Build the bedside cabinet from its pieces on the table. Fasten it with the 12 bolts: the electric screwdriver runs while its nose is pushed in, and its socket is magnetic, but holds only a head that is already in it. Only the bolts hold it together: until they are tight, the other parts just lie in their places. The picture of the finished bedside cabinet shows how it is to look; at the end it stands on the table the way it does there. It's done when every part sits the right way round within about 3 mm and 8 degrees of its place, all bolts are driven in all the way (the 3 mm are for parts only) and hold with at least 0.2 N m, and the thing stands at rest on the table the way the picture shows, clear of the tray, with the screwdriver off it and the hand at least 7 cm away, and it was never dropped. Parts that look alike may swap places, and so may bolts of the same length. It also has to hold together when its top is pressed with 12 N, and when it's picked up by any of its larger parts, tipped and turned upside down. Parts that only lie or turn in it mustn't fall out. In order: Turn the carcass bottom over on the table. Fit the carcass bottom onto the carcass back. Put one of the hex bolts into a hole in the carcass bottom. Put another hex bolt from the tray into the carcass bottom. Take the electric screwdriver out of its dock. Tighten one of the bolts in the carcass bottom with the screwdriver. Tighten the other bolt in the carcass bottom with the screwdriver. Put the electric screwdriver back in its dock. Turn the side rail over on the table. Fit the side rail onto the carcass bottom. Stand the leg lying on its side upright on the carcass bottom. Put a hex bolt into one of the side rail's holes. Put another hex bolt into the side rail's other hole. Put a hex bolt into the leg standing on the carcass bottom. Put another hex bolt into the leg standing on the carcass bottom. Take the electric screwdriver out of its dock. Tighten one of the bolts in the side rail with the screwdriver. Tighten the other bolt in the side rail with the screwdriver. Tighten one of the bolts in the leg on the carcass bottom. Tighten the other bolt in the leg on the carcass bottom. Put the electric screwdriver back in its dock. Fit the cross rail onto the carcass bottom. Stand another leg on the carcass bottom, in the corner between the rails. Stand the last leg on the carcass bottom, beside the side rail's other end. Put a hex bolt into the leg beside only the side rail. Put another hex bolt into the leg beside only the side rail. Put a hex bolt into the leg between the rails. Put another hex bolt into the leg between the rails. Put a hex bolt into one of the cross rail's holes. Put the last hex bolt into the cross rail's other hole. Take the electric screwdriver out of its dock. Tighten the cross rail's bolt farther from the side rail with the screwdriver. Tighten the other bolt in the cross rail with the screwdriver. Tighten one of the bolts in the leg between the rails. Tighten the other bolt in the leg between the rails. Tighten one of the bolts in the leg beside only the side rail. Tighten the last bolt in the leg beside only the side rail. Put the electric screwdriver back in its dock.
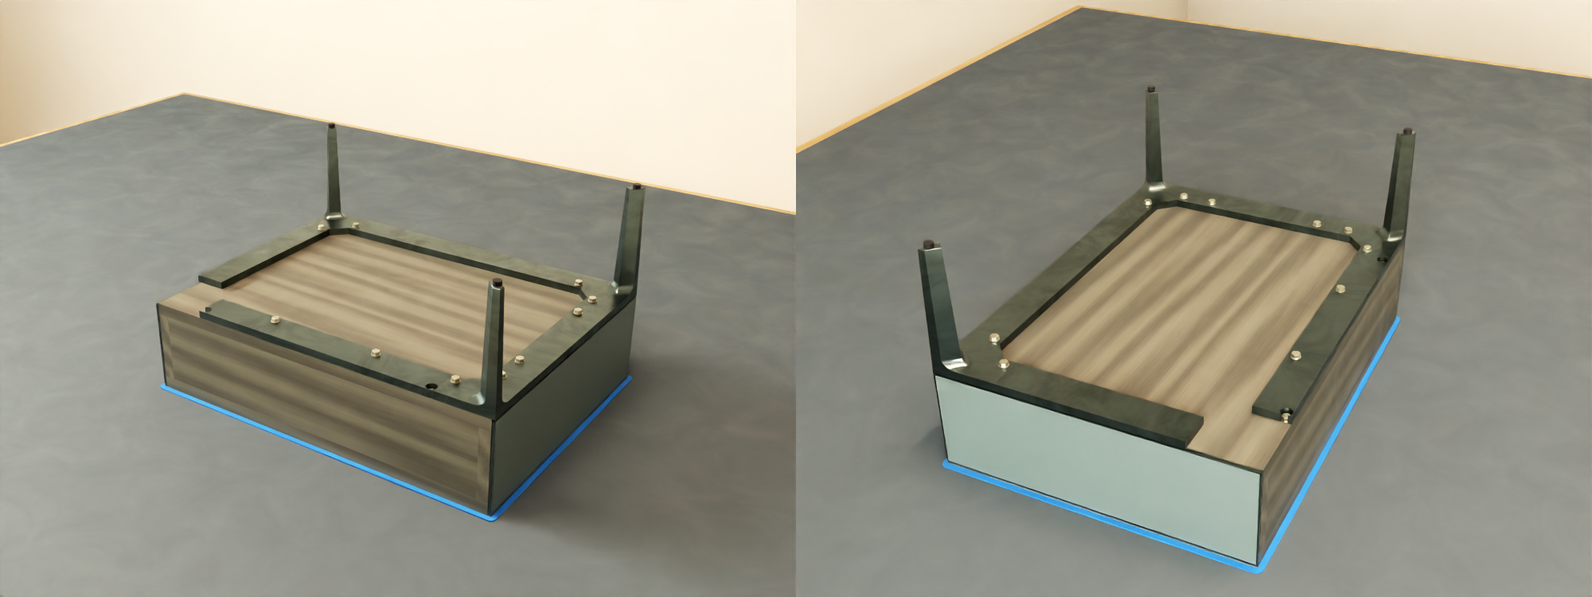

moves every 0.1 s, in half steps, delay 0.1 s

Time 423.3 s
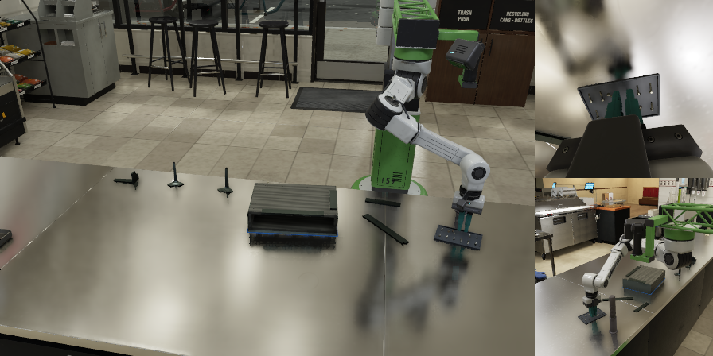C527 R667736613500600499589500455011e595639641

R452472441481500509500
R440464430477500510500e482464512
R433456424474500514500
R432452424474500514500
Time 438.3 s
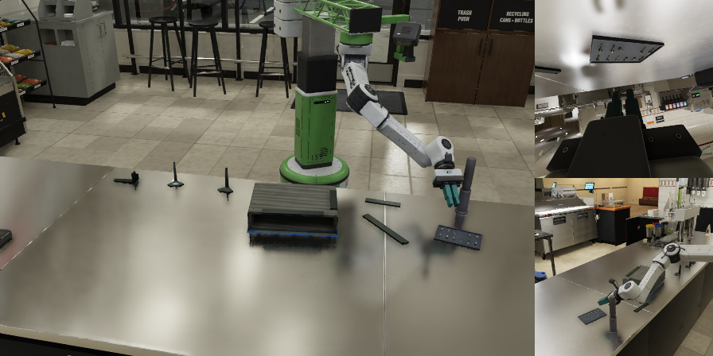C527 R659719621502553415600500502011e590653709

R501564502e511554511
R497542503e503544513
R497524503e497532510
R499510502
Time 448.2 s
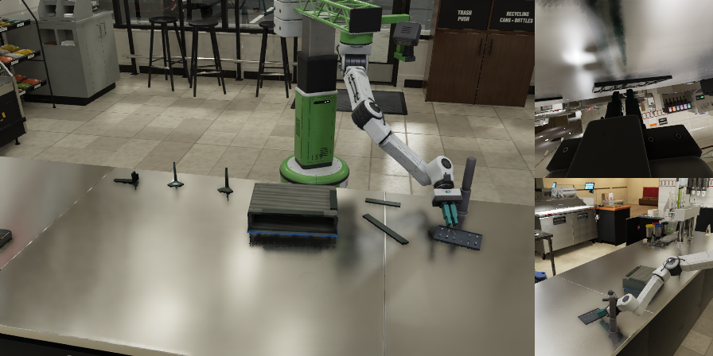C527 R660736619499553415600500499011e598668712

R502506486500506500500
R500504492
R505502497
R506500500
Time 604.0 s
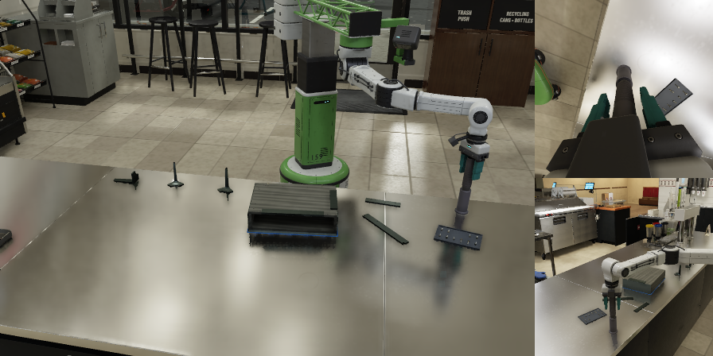C527 R682705654501600500536500407056e616645710

hold
R499490502
R499472502
R500452500
R498438499
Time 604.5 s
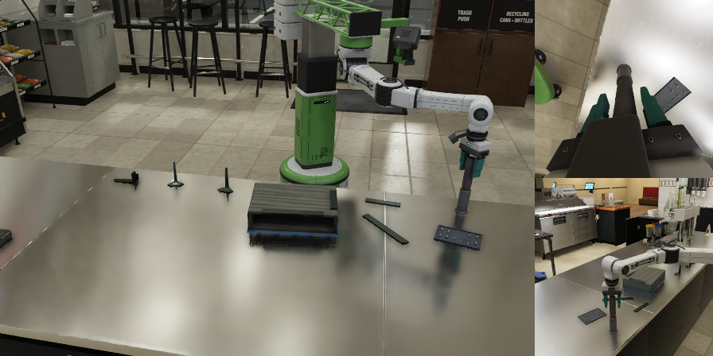C527 R682701654501600500536500407056e615644710

R496434499500502500500
R492438498501506498500
R486452498502514499500e492470500
R476470496503522497500
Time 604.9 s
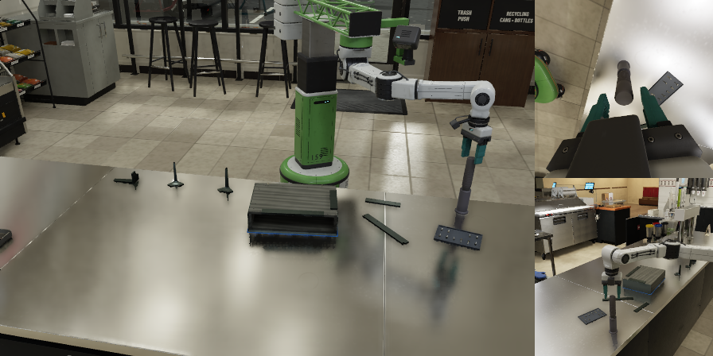C527 R680688654502600500533499406056e615638710

R465492493505532495500
R449518490506546491500
R441536490509556490500e425524492
R435544489509558490500
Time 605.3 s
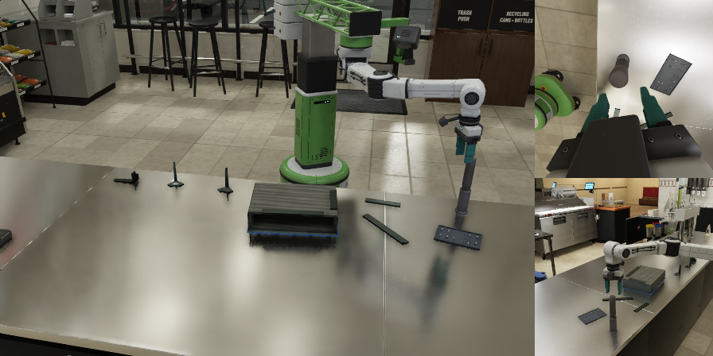C527 R671688652507600503505502400056e607637709

R437546489509560490503
R435546489509560488500
R435544489509560488500e424530506
R434542491509560490497
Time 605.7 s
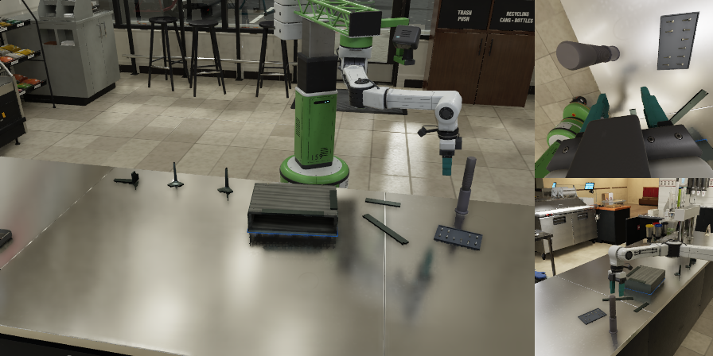C527 R657698649517598504461511408059e590644708

R436540493511560490495
R438538498511560489500
R441536505514560487500e426532521
R441536511516558486500
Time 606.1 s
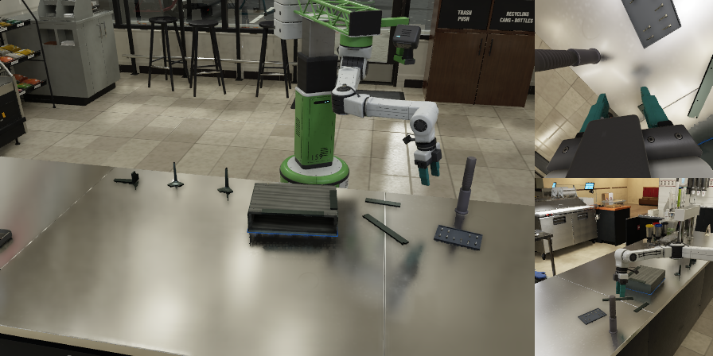C527 R644707648527596502426522436054e574652711

R444532514518558486500
R448526515518558486500
R450530518520556487500e441530536
R452530516521556485500
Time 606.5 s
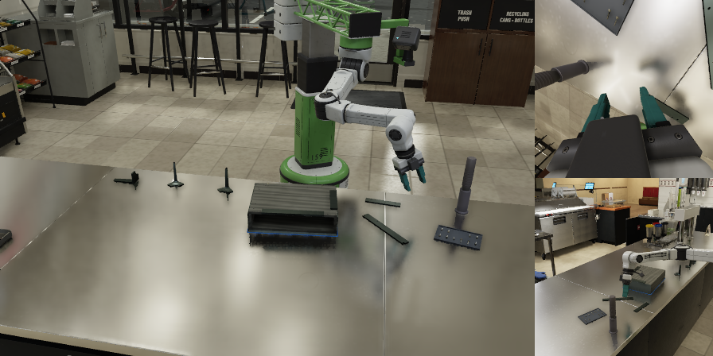C527 R632714651537593501410537477054e558659718

R454528519521556485503
R454528523523556485500
R456522523523554483497e446534548
R458520524524554482500
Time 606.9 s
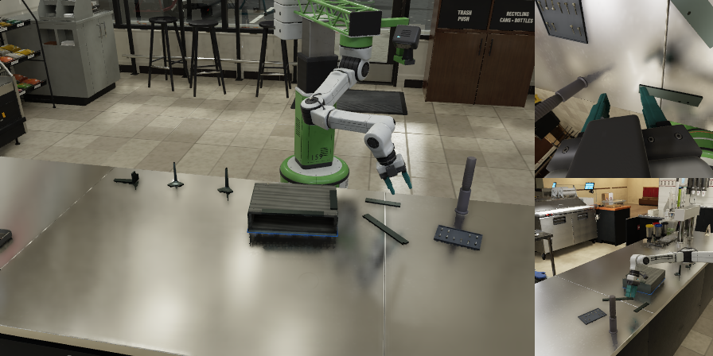C527 R622720656548588498415547522057e546667727

R460518525526554482500
R464516526526552480500
R466516526528552481497e463532554
R467512524529552479500
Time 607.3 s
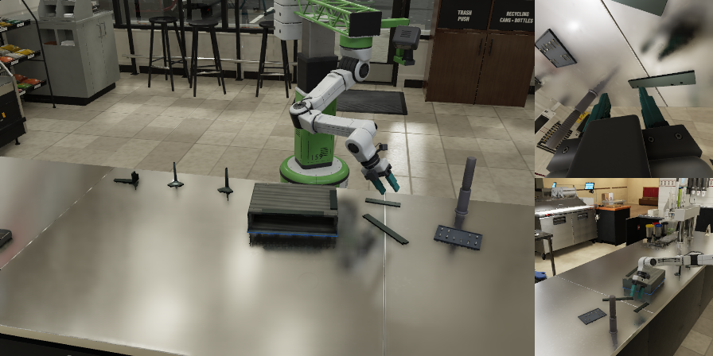C527 R613724661558581492439549562050e536675738

R469508525529550477500
R470506527530548475500
R472504528530546475500e474530559
R474502528531546475503
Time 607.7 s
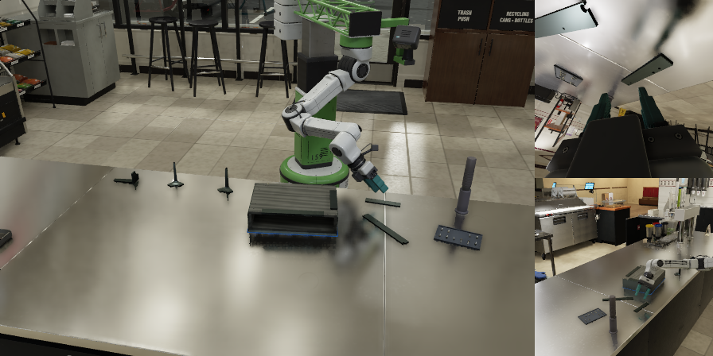C527 R606726667568572486476540589050e529683751

R474500526532546473500
R472502526532546473500
R472502526530546475500
R475500524527544476503e489526563
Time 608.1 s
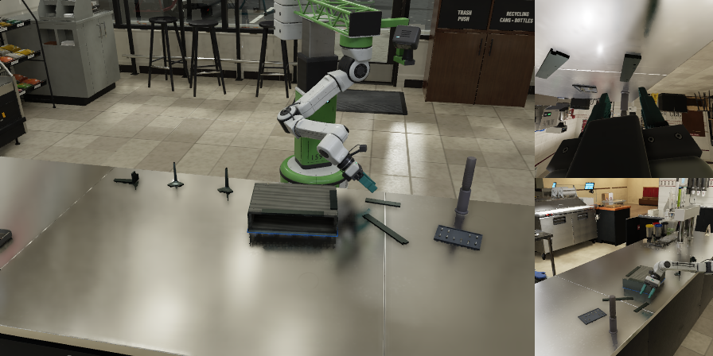C527 R600726672574563477515518597050e525690764

R478506519524534480503
R487518511516520488503
R495524505507510496503
R499520502501504498495
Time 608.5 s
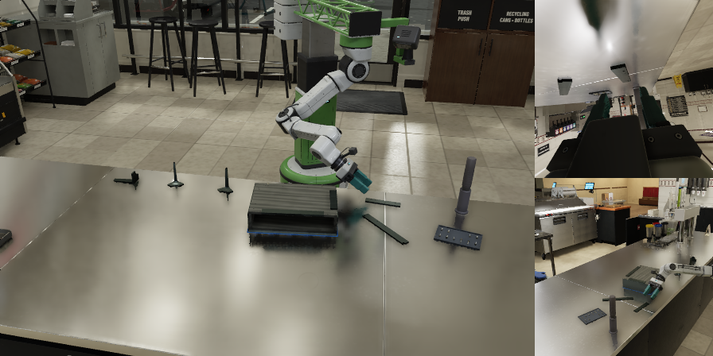C527 R597729676576557469538500593053e524695775

R499514502
hold
R500500500500498500505
hold
